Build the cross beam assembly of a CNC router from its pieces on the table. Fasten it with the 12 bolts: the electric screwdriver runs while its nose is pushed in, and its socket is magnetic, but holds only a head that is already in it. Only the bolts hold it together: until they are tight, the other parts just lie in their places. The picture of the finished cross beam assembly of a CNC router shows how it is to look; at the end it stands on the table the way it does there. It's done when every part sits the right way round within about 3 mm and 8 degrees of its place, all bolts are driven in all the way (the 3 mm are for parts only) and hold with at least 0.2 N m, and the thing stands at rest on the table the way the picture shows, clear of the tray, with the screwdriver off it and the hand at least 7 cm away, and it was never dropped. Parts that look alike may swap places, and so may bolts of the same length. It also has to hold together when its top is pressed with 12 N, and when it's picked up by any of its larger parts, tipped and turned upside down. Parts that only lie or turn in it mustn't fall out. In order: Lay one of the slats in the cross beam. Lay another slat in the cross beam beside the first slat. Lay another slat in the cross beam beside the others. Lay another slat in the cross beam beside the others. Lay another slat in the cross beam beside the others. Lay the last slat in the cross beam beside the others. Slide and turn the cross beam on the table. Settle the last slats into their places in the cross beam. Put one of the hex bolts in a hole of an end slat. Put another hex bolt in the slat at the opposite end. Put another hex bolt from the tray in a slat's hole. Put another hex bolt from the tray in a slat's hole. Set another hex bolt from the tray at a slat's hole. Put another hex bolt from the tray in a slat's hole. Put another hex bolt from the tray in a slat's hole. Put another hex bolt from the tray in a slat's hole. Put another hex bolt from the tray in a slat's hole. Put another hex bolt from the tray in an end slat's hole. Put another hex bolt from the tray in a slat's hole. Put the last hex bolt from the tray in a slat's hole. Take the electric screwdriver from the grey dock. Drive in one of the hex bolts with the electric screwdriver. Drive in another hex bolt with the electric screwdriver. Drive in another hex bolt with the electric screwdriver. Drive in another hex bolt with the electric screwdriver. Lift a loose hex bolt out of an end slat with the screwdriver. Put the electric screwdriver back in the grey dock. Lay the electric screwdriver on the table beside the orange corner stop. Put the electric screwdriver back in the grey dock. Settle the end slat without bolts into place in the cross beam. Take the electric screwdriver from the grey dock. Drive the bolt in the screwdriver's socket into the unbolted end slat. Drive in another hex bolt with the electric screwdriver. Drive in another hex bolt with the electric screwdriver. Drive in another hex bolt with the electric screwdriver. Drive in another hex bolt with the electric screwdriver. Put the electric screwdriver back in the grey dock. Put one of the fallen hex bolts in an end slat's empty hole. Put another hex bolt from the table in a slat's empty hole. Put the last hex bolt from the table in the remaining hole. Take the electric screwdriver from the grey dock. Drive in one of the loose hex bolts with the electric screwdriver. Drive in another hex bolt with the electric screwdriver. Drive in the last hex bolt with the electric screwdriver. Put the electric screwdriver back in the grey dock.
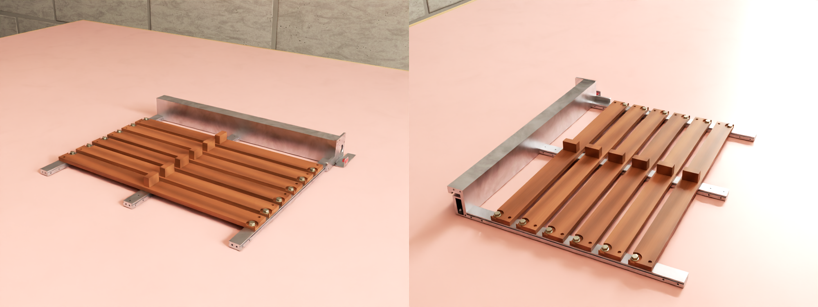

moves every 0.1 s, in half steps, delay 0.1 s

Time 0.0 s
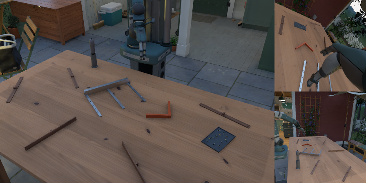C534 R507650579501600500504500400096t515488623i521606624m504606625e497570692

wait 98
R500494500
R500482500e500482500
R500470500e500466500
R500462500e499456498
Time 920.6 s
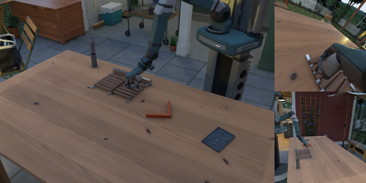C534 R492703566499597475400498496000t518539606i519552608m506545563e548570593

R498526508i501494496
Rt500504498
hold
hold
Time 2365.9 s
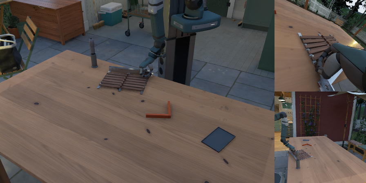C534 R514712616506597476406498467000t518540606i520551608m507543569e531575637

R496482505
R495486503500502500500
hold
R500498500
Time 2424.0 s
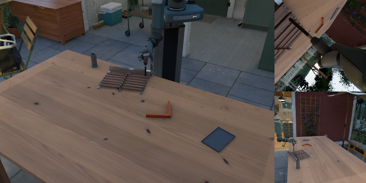C534 R498670609410512458543510410000t535563603i520536569m506535570e538570666

hold
Rm500509487
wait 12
Ri500511487m500509487
hold
hold
hold
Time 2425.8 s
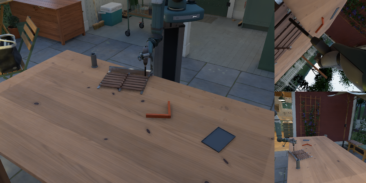C534 R498671609410512458543510410000t535563603i520536569m505535570e538570666

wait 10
Ri501511487m501509486
hold
R504500491500498500500
R508502477500496500500
R512504471
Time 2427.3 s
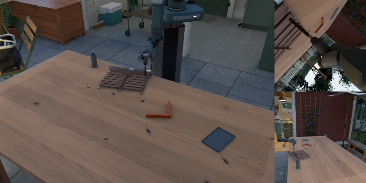C534 R498671608410511457544510411000t535563603i520536569m506534570e538570666

R511504474501496497500
R507506480m500509487
R508508489500498500500
R506508494500498500500
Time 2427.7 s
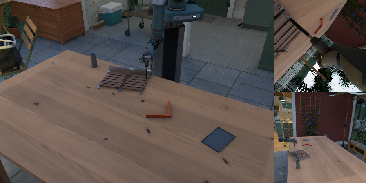C534 R500672602411512455546510412000t535563603i520536569m506534570e540572665

R504506498
hold
R502502499
hold
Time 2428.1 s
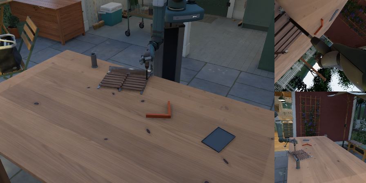C534 R501673602412511455546510412000t535563603i520536569m505534570e540573664

hold
hold
hold
hold
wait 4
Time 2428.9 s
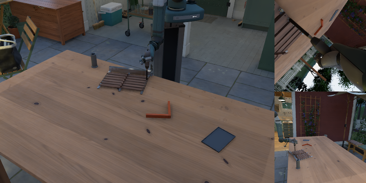C534 R501673601412512455547510412000t535563603i520536569m505534570e540573664

R499500503
R499500507
R497500506
R492500502500502500500
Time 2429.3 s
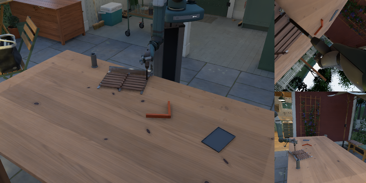C534 R501673602412512455546510412000t535563603i520536569m505534570e540573664

R491500496
R493498490
R500498491
R505498493500498500500
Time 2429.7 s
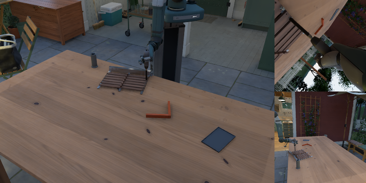C534 R499674601411512455546510412000t535563603i520536569m505534570e539573664

R510498497
R510498501501498502500
R506498506
R500498509
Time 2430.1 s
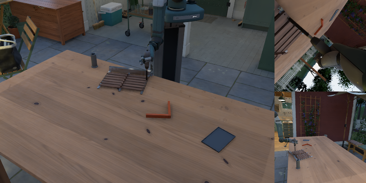C534 R501674601412511454547510412000t535563603i520536569m505534570e540573664

R496498505499502498500
R495498498m501510488
Ri500511487
R502500499
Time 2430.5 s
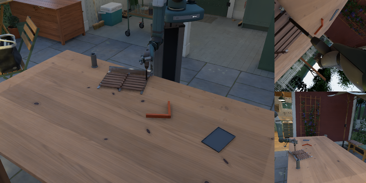C534 R500673601411511455546510412000t535563603i520536569m506534570e540573664

R503500501
hold
Rm500509487
R500500500
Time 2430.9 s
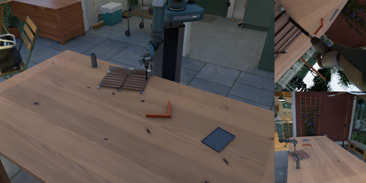C534 R500674601411511455546510412000t535563603i520537569m506535570e540574664

hold
hold
hold
hold
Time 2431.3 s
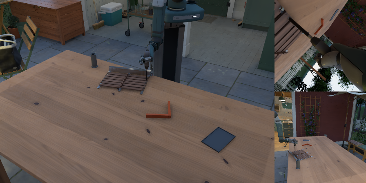C534 R500674601411511455546510412000t535563603i520537569m505535570e539574664

hold
hold
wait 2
R502500499
hold
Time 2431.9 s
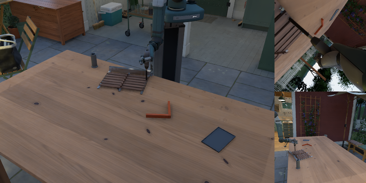C534 R500674601411511455546510412000t535563603i520537569m505535570e539574664

hold
Ri501510487
R500502500
hold
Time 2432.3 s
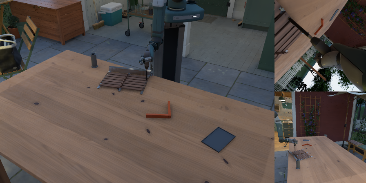C534 R500674601411511455546510412000t535563603i520537569m505535570e540574664

hold
R500500500m501509486
R500498500500500500500
hold
hold
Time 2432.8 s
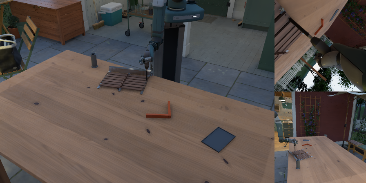C534 R500674601412511455546510412000t535563603i520536569m506534570e540574664

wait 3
R504500498
R505500497502498499500m500509487
R504500495
hold
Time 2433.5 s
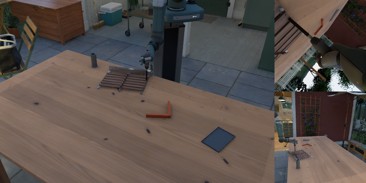C534 R501674601412511454547510412000t535563603i520536569m506534570e540574664

R499500503
R494500510499502498500
R497500511
R505500502
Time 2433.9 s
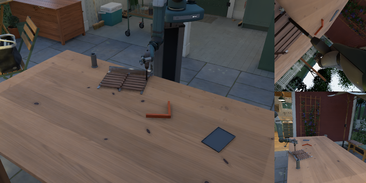C534 R500674601412511455546510412000t535563603i520536569m505534570e540574664

R504500495
R493500495
R493500499
R500500504
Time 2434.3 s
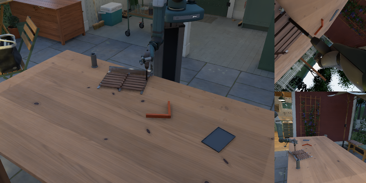C534 R500674601411511455546510412000t535563603i520536569m505534570e540574664

R504500503
R502500495
hold
R500500500
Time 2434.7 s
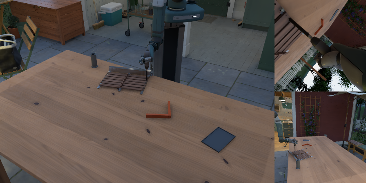C534 R500674601412512455546510412000t535563603i520536569m505534570e540574664

R502500504
hold
hold
hold
